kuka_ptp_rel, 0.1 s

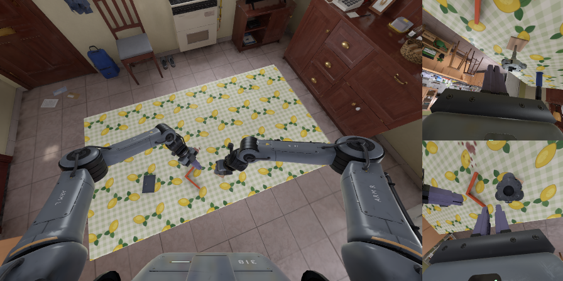R joints 68 32 -106 109 -51 -23 -29, 351 -46 228, 3 30 -95, 11 -95 -29, 16. L joints 58 30 -95 76 -59 21 13, 364 71 189, -43 -53 -73, 85 -52 -12, 2. Torso joints 716. Base. Head 0 69. Camera 216 0 983, 36 0 -93, 0 -100 0

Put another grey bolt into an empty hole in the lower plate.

R: PTP_REL {A1 0.43, A2 0.55, A3 -0.32, A4 0.37, A5 1.15, A6 0.63, A7 -4.54}
L: PTP_REL {A1 0.05, A2 -2.06, A3 0.78, A4 -2.36, A5 -1.08, A6 2.00, A7 1.93}
L: GRIP(0.0)
